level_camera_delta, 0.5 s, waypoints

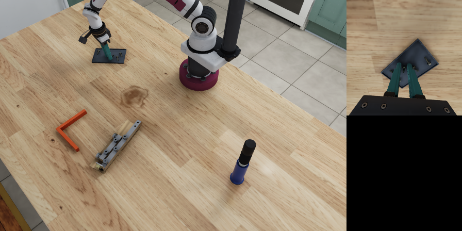R -303 921 1030, 9 99 6, -63 0 78, 17. Camera 940, 0 80 60, 100 0 0

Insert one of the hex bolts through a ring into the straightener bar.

R500495500500500501490
